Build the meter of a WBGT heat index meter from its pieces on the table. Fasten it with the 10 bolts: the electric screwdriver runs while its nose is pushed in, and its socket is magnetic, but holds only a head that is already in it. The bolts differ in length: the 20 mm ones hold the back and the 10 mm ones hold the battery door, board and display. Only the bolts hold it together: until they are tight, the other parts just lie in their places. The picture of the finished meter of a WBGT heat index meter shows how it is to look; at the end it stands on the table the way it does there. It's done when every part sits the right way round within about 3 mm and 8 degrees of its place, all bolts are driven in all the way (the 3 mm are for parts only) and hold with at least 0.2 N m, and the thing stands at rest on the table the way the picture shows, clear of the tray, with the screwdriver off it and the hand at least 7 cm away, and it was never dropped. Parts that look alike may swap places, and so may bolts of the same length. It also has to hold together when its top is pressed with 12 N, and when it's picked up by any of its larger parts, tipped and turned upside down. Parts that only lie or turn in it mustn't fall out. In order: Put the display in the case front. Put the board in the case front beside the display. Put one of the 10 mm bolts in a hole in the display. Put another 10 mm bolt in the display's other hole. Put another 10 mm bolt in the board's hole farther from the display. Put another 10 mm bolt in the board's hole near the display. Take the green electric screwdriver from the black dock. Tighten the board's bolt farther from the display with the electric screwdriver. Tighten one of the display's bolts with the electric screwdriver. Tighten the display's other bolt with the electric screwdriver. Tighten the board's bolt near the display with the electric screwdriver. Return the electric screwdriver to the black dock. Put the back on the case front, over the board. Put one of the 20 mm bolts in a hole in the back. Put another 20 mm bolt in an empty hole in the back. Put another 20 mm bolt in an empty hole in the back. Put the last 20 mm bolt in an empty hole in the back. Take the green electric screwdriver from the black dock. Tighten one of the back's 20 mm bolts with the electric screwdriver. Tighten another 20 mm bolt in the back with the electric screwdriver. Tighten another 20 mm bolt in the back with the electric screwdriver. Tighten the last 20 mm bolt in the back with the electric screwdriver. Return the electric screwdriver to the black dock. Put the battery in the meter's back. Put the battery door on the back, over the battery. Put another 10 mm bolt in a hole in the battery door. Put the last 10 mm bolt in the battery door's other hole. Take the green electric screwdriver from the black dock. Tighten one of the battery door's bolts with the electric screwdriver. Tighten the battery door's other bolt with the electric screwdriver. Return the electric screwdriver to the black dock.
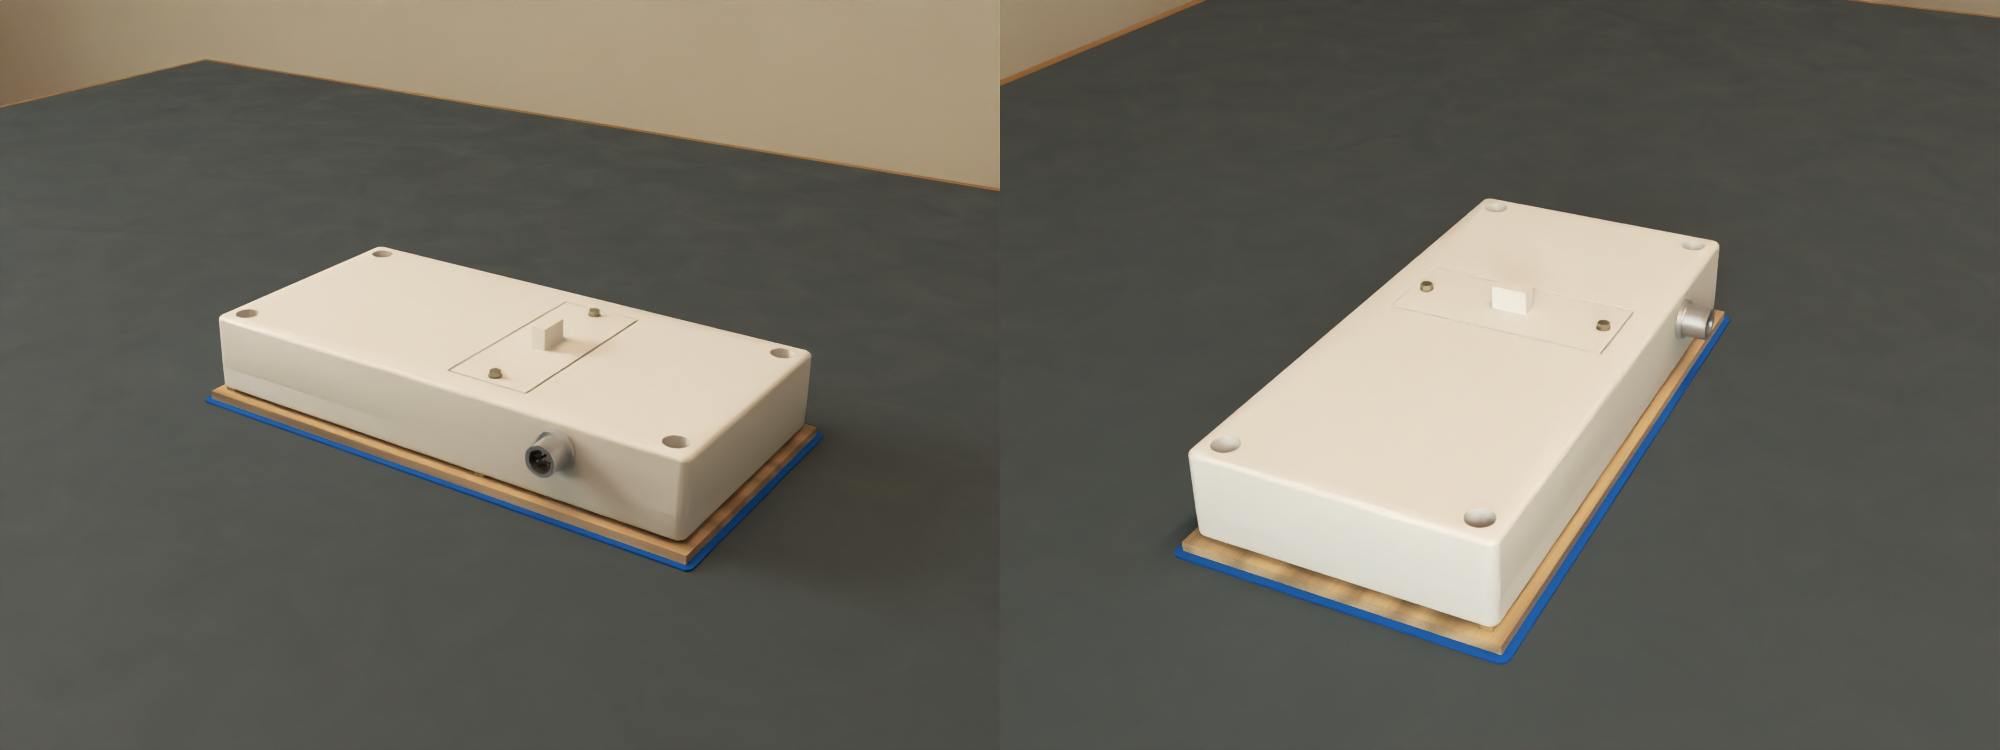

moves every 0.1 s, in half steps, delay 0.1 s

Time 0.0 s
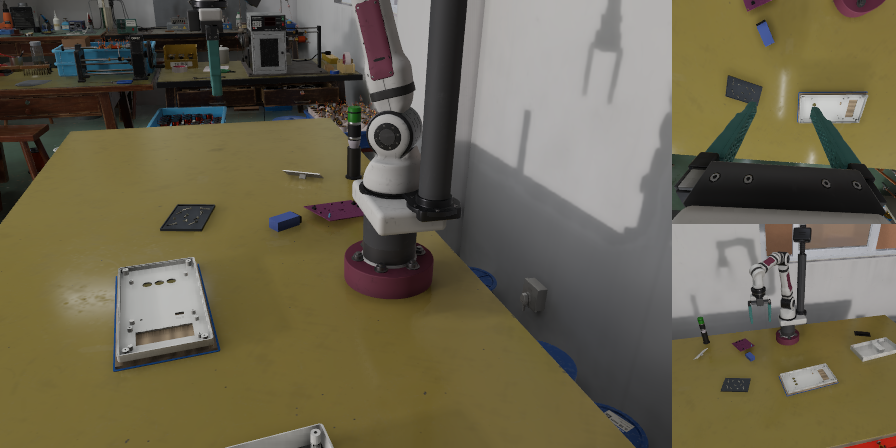C524 R442557525498600499525500403080

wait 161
R501502496
R505506488500498500490
R513514465499492501500
R518524441497486503479
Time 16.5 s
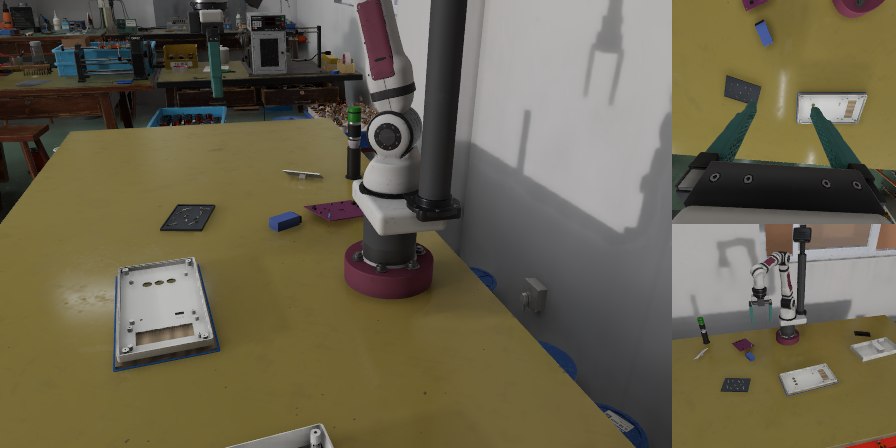C524 R442558523497600499526500403077

R525534420497482503500
R528540409496480502490
R531542404496480502500
R532542399494480503500
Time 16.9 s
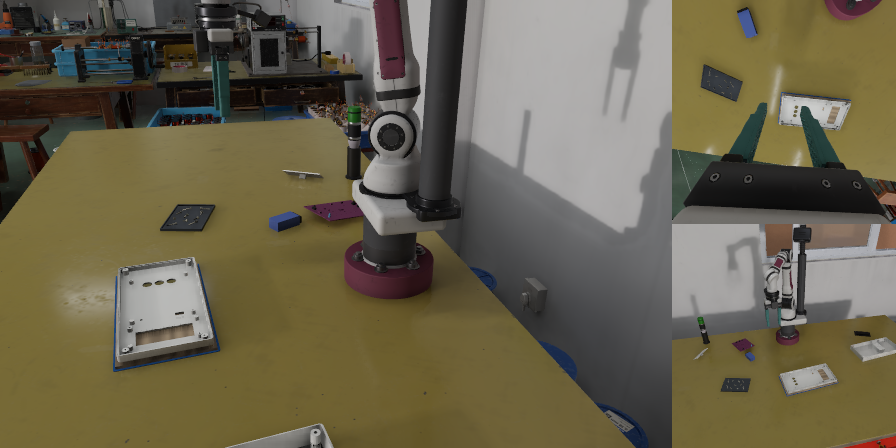C524 R447566507496600497538499408049

R531540398494482503500
R532538399493482502500
R534538401494482500500
R534536401496482502503
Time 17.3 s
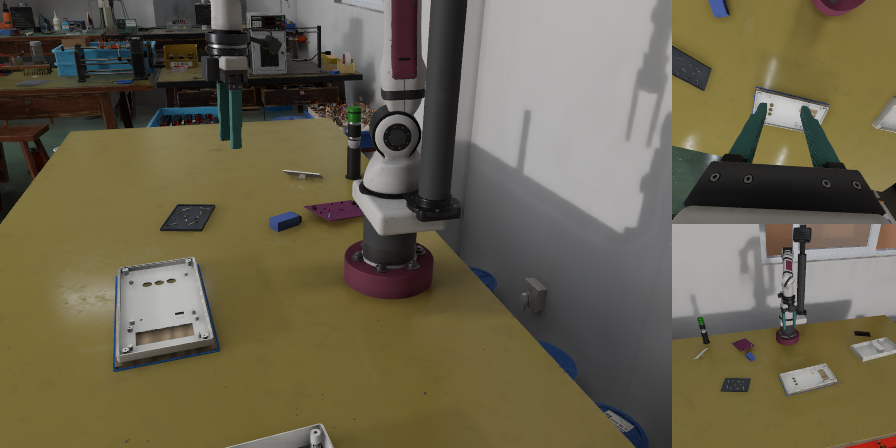C524 R453574486494600495550498414049

R538536399494482503500
R541536399493482502500
R544534402493482502496
R545534403493482502500
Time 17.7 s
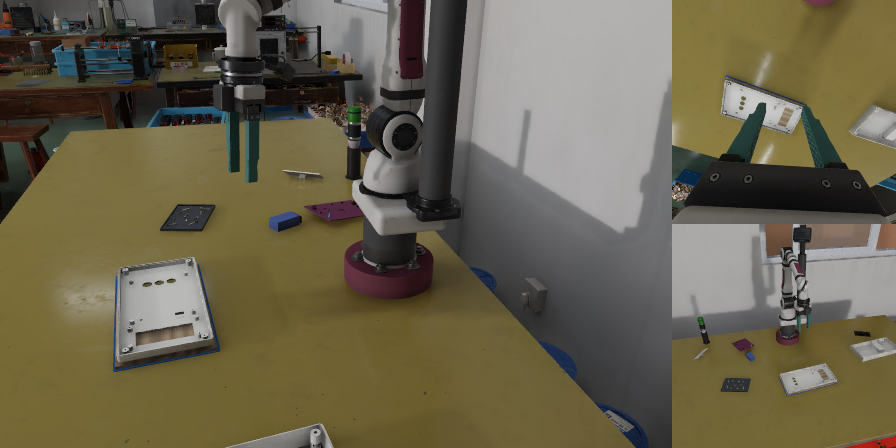C524 R461582465493599492561498421052

R548532400493484502500
R549530399493484502500
R551530403494484500500
R551532406494482500500
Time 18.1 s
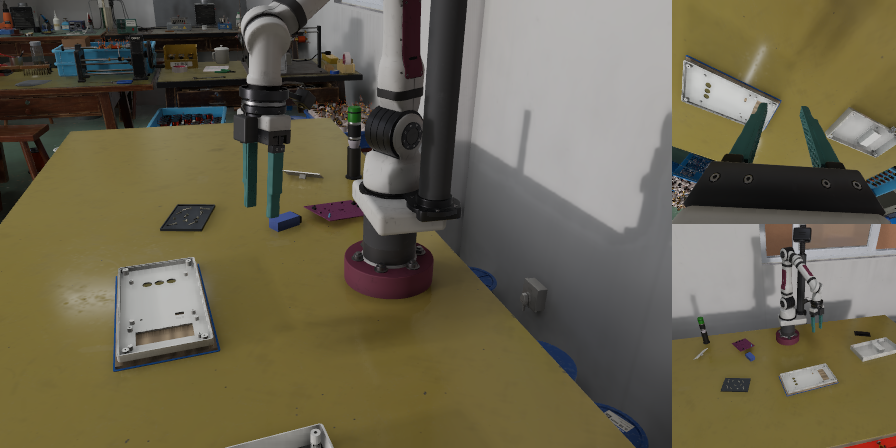C524 R469588447492599490569498427048

R554532405493482502500
R558530407492484500500
R559530408493484499500
R559532408494482500500
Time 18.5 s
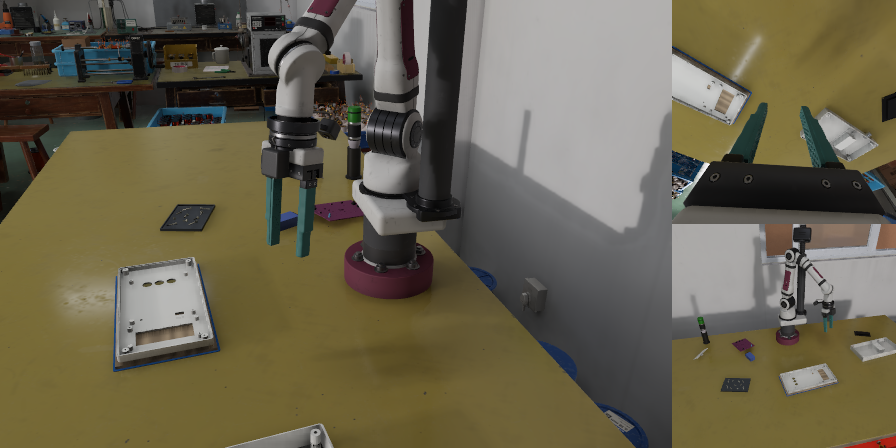C524 R482595426492599486578498437048

R564534409494482500500
R568534413494482500500
R571536413494482500500
R570536412494482500500
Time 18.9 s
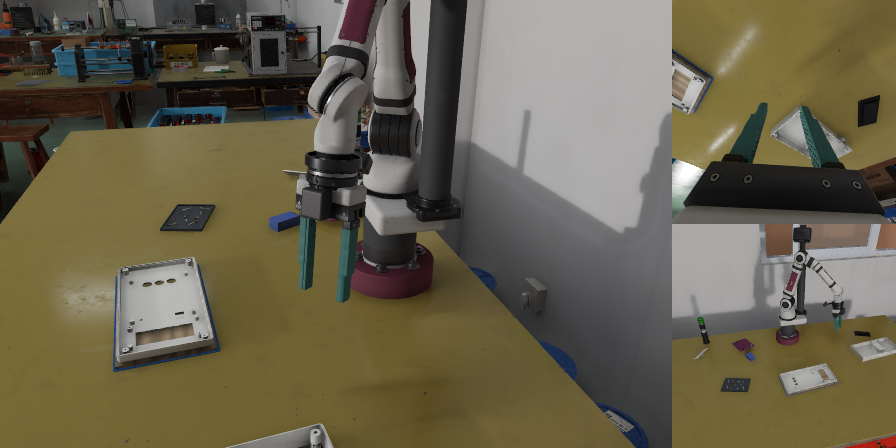C524 R495602407492598484585498447048

R570536412493482499500
R570536415492482500500
R570538417493482502500
R567538420494480500500
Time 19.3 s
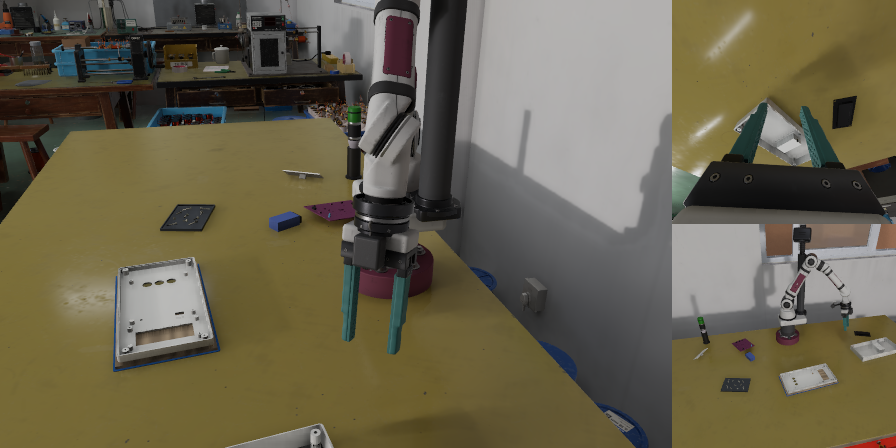C524 R509610390493598480591498458048

R569538422494480500500
R571538422494480500500
R573540423494480500500
R571542422493478502500
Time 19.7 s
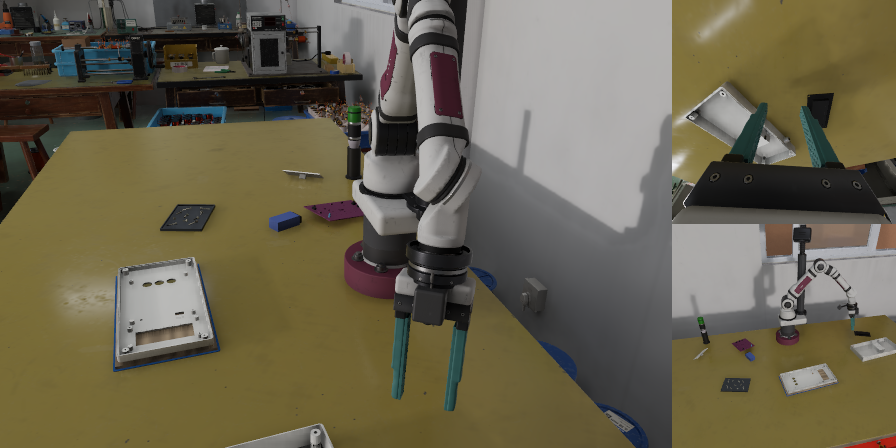C524 R523618374494597478596499471048

R566542425493478502500
R559540432494480500500
R543532450494486500500
R525518469496490499500
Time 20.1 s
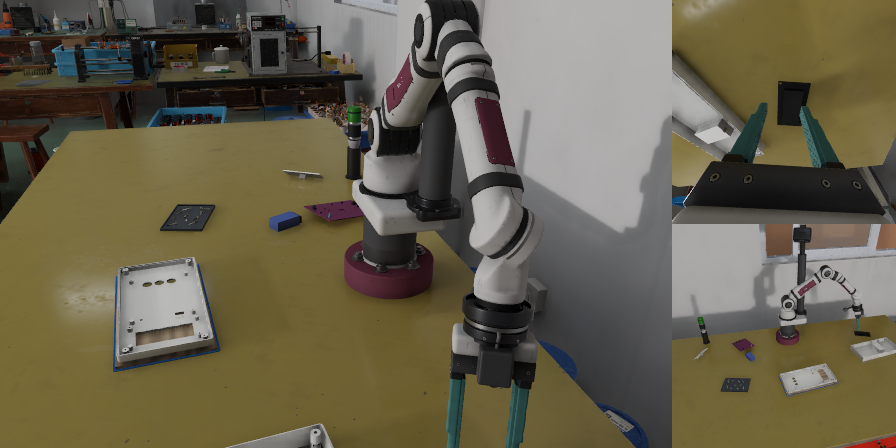C524 R536626359496597475599501485048

R512508484
R504502493
hold
hold
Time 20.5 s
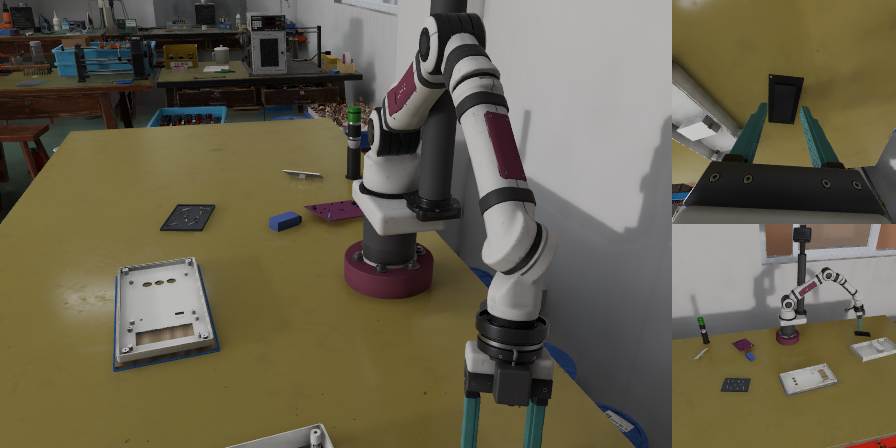C524 R538628356497596473599500488048

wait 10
R500502500
R500514500
R497528500
R497542500
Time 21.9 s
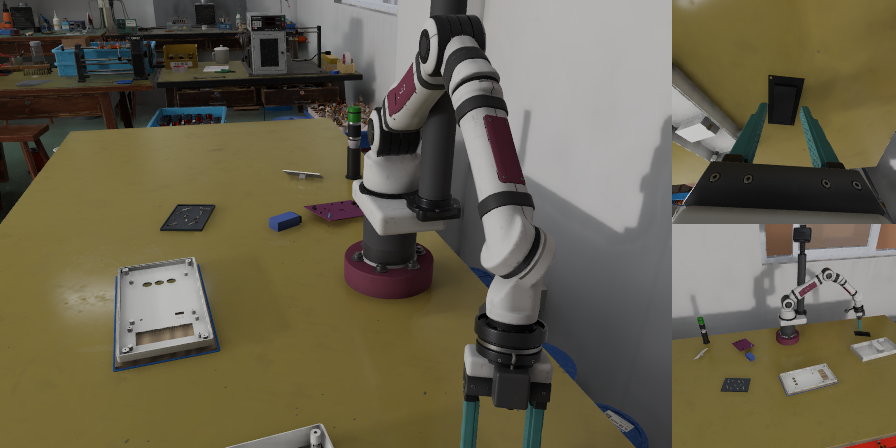C524 R538630356497596473599500488048

R499550501501502501500
R500540500
R503524500
R503510500
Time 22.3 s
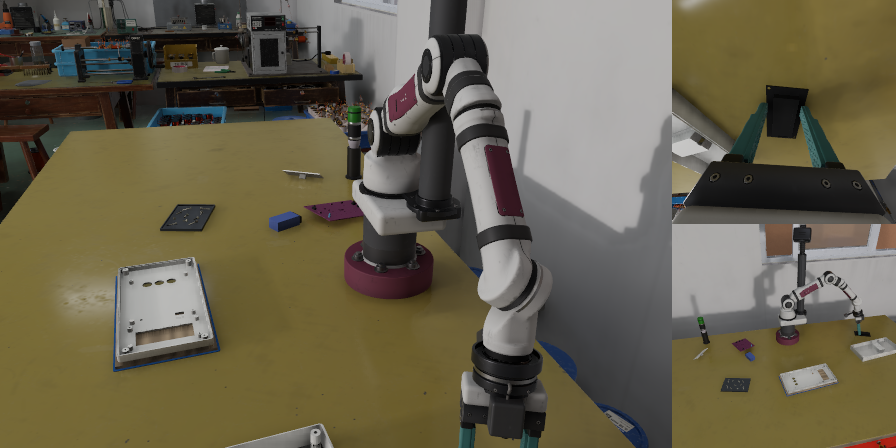C524 R538638356496596474599500487048

hold
R500500500
R500500500500500500460
R500500500500500500460
R500500500500500500460
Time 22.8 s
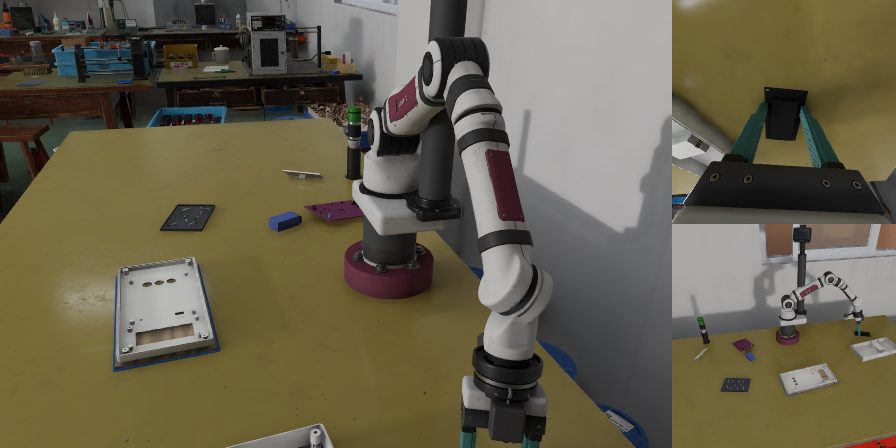C524 R538639356496596474599500487045

R500500500499500501490
R500500500499500501490
R500500500500500500490
hold
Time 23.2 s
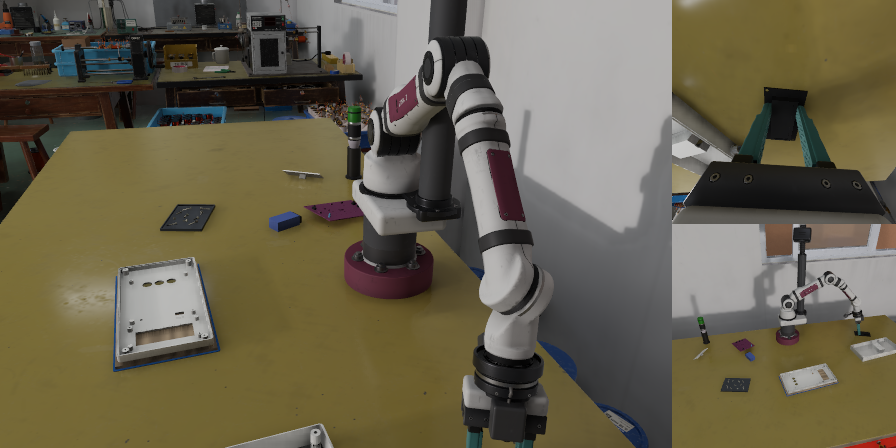C524 R538639356496596473599501487036

hold
hold
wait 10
R500496500
R499486501
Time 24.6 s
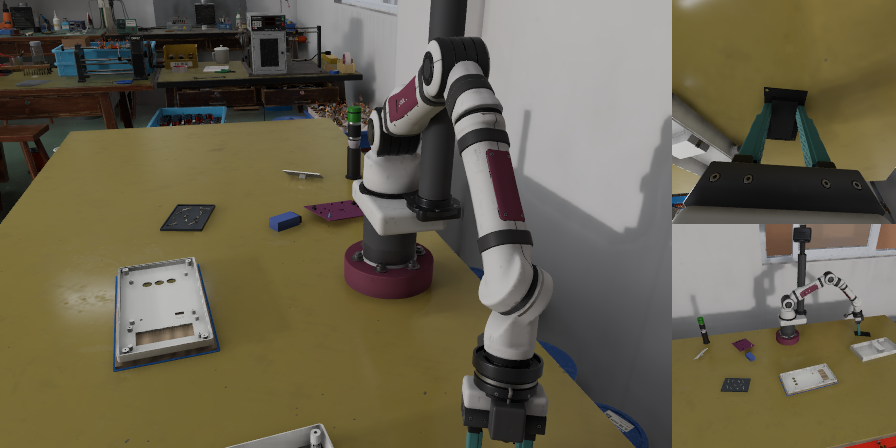C524 R538639356496596474599501487036

R496476504
R490468508504498501500
R478460515512492508500
R459452530522484517500
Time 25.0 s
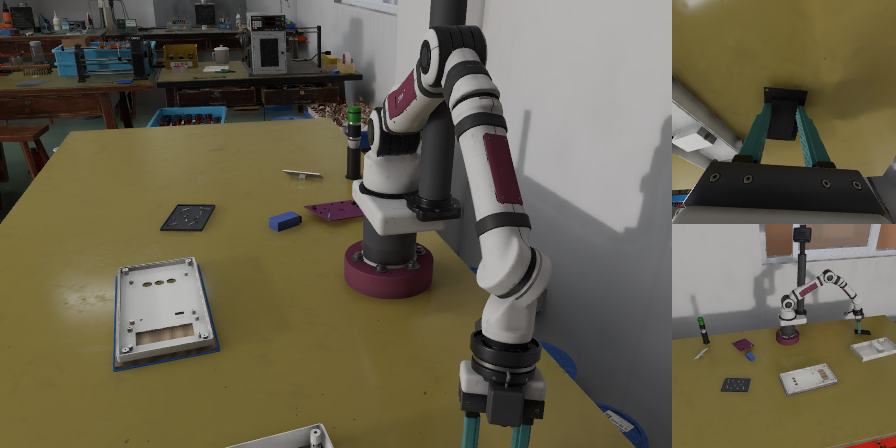C524 R537634357496597475599502488036

R440444542532476524500
R424438550540472528500
R416436556543470533500
R411436559544470535500
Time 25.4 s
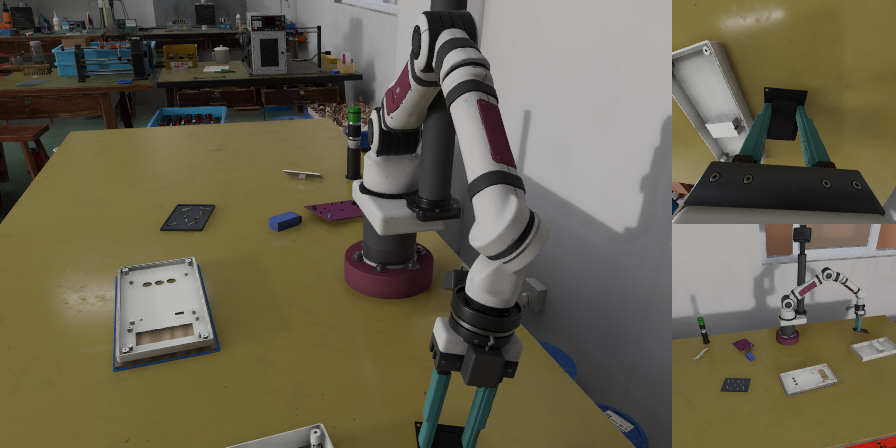C524 R523621366482598495598518508036

R408440560546470536500
R408448560547470535500
R408456560546468536500
R408464560546468536500
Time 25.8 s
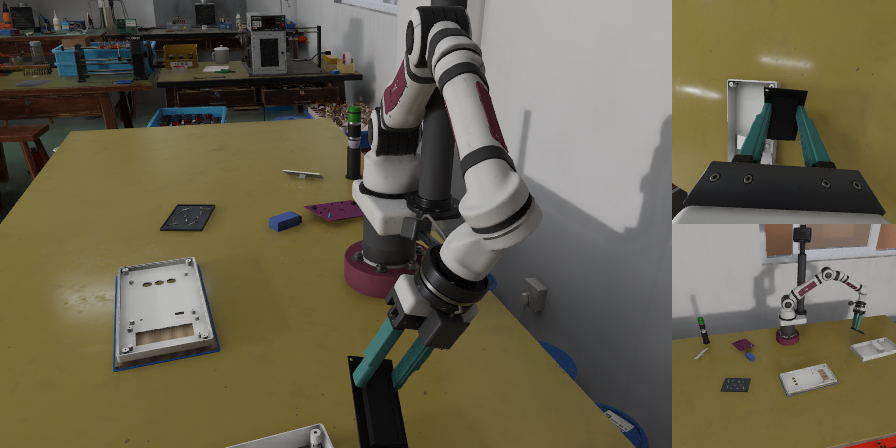C524 R504609378459589517587533537036

R406474558547468537500
R406482558547468537500
R408490560547468535500
R412498558545468533500
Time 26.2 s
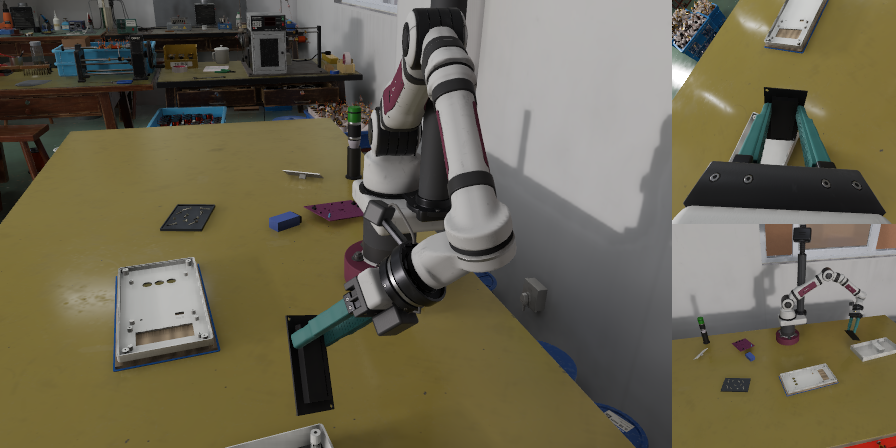C524 R485603390433568530566536566036

R413510554544468535500
R415520549544468535500
R414530546545466533500
R414538544545466533500
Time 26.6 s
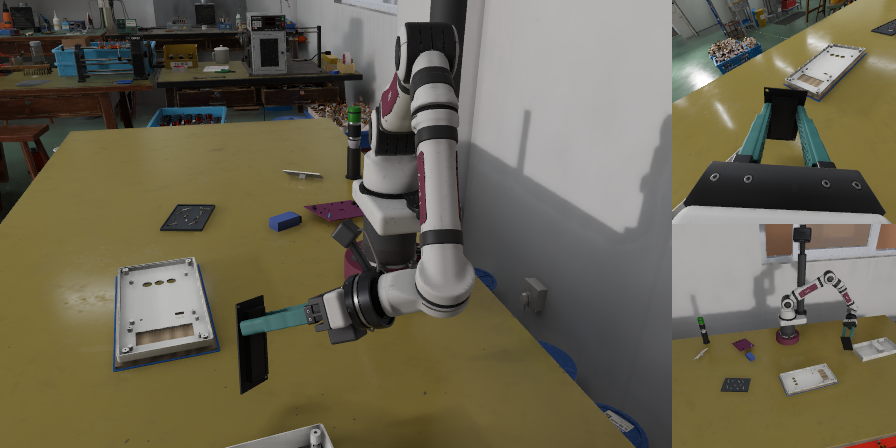C524 R467605400413540530542524588036

R417544544544468532500
R425542540540470531500
R441536533532476524500
R463530520520484513500
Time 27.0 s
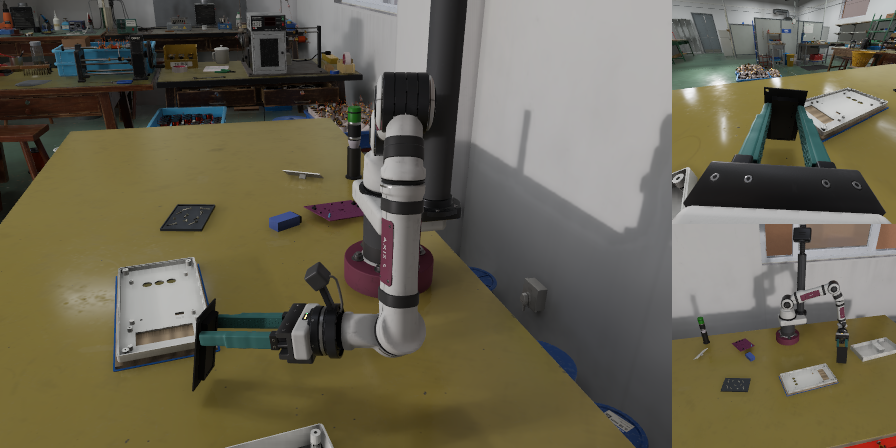C524 R451613408402512518518503598036

R482524511510492507500
R493518505
R499510501
R500504500
